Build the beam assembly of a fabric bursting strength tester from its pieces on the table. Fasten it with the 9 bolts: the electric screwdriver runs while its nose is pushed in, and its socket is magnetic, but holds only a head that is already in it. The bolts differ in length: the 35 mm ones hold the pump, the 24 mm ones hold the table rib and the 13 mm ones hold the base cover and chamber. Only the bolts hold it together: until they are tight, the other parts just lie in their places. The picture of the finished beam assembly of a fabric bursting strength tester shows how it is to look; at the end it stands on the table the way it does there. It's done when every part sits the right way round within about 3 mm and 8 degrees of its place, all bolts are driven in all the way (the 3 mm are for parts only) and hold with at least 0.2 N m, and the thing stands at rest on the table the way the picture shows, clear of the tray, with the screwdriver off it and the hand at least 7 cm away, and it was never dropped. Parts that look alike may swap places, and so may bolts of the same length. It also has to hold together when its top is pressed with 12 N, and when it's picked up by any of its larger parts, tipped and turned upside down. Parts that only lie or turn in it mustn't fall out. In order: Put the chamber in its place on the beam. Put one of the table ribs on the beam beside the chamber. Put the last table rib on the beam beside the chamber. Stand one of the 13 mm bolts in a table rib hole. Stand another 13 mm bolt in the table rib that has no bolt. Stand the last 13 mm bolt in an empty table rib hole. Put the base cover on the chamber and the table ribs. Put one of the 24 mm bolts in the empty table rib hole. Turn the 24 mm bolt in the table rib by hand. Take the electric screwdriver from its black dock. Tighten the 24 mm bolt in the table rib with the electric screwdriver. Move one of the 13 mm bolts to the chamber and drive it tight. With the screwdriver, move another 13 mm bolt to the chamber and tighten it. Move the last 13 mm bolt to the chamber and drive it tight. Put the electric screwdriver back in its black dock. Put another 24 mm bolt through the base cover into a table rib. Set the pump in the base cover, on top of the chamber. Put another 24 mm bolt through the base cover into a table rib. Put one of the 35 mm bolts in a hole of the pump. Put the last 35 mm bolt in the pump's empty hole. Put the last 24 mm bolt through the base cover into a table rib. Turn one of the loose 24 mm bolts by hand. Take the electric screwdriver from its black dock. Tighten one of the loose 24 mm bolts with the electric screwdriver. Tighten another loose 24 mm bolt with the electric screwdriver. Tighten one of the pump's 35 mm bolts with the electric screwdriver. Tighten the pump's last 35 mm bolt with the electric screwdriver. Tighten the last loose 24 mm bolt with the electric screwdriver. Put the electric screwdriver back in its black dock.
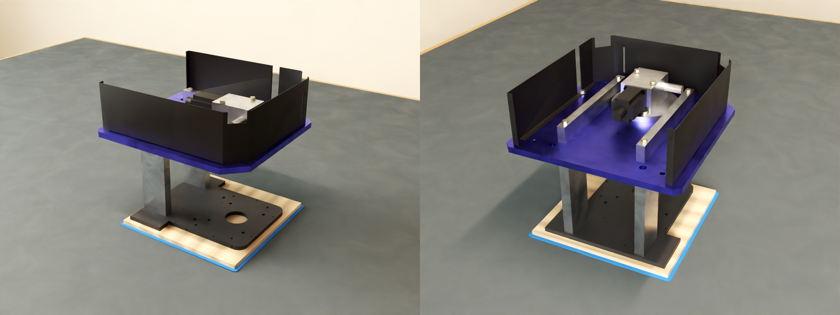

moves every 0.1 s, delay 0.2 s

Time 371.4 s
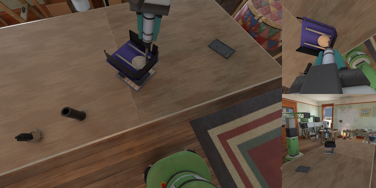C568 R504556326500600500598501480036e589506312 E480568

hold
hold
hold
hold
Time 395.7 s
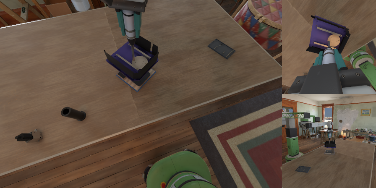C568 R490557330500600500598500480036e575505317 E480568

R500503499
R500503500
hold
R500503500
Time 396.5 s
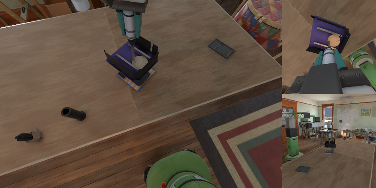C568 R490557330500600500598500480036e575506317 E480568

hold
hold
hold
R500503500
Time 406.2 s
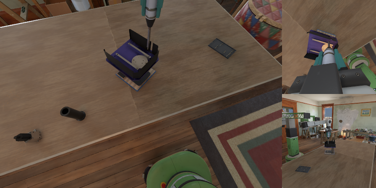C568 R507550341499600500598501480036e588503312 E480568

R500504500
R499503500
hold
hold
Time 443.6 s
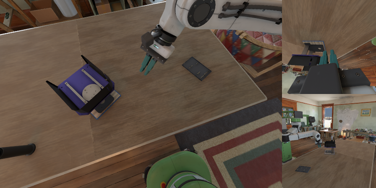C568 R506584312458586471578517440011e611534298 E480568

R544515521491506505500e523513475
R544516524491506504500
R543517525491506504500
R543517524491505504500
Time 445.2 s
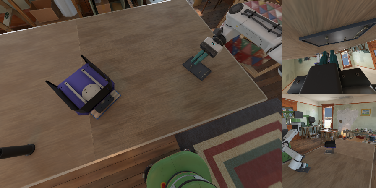C568 R572615345433557452558500418011e612552291 E480568

R500504500500500500500
hold
R500500500
hold
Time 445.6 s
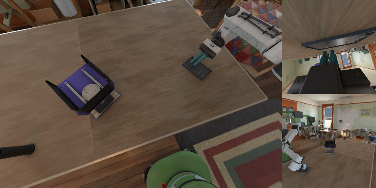C568 R572616345433557452558500419011e611553292 E480568

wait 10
R500501500
R500503500
R500505501
R500506501
R500505500
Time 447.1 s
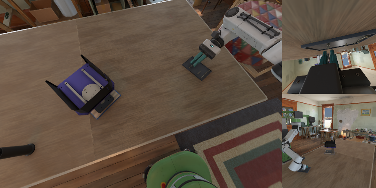C568 R572618345433557452558500419011e610553292 E480568

R500504500
R501504500
R500504500
R500500500
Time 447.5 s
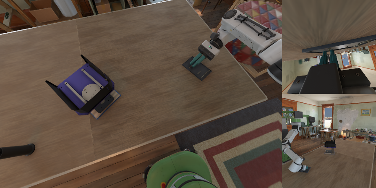C568 R572620345433557452558500419011e609554293 E480568

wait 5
R500500500500500500489
hold
R500500500501500500500
hold
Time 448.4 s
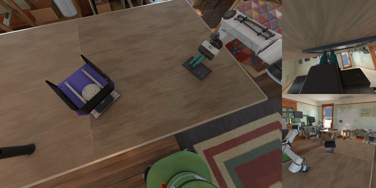C568 R572620345433557452558500419011e609554293 E480568

hold
hold
hold
hold
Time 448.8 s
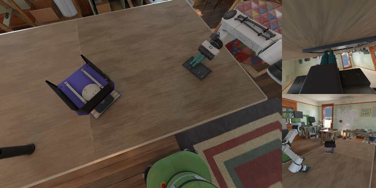C568 R572619345433557453558501419006e609554292 E480568

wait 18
R500496500
R500491500
R500482500
R500472499
R500463499
R500457499e516479495
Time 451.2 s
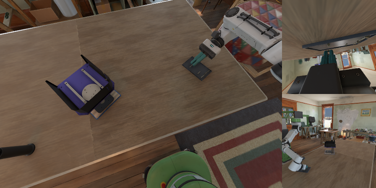C568 R572612345433558453558501419006e613552291 E480568

R499453500
R499451500
R499451500
R499451500e509475499
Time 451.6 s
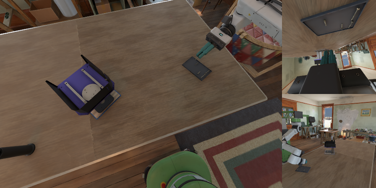C568 R572596345433558453558501418006e619543288 E480568

R499456500
R499463501
R500473500
R500482499
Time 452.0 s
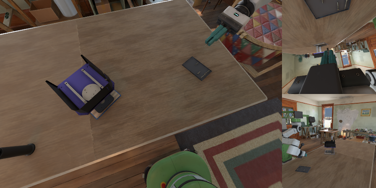C568 R572576345433558453558501418006e622533288 E480568

R501492499
hold
hold
hold
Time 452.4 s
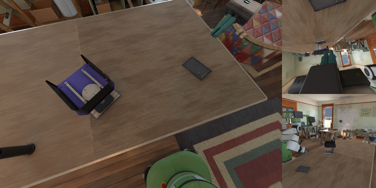C568 R572570345433558453558501419006e623531288 E480568

hold
R500499500
B500504500
B499509500
B498515500
R500500500 B498520500
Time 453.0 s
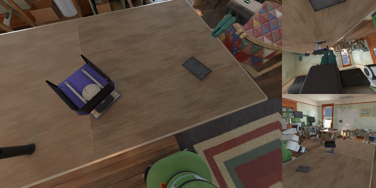C568 R572570345433557453558501419006e622531287 E480568

B498525500
B498531500
B497536500
B496541500
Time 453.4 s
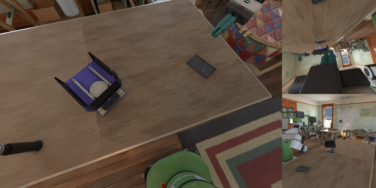C568 R572570345433557453558501419006e623531288 E480568

B496545499
B496550499
B496553500
B495556500
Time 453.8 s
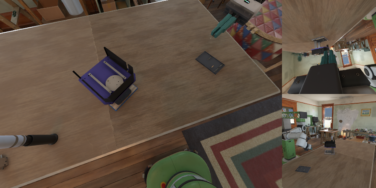C568 R572570345433557453558501419006e623531288 E480568

B495559500
B495562500
B495564500
B495565500
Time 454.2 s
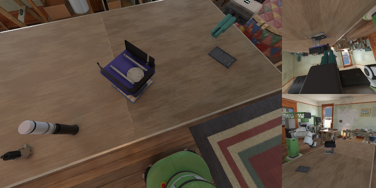C568 R572570345433557453558501419006e620531286 E480568

B494566500
B494567499
B494567499
B495566500
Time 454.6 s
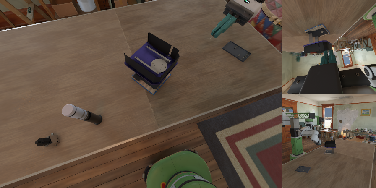C568 R572570345433557453558501419006e623531288 E480568

B495565500
B494564500
B495562500
B495559500
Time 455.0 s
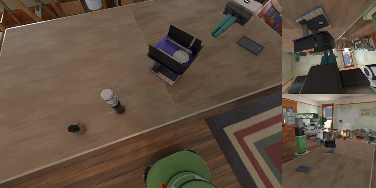C568 R572570345433557453558501419006e623531288 E480568

B495556500
B496553499
B496550499
B496545500
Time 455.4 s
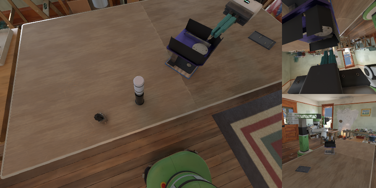C568 R572570345433557453558501419006e623531288 E480568

B496541500
B497536500
B498531500
B498526500
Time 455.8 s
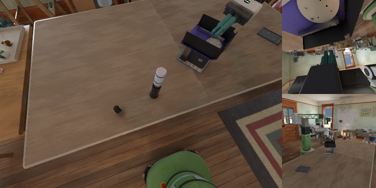C568 R572570345433557453558501419006e621531287 E480568

B498521500
B498515500
B499509500
hold
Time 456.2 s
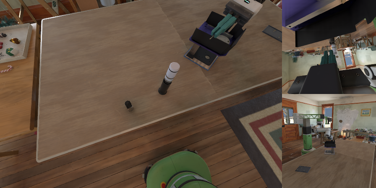C568 R572570345433557453558501419006e622531287 E480568

hold
hold
hold
hold
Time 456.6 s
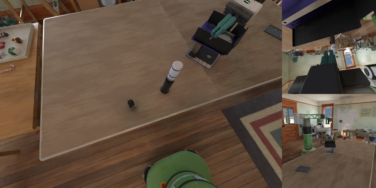C568 R572570345433557453558501419006e623531288 E480568

hold
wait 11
R502500501
R505501503501500499500
R510501505504500497500
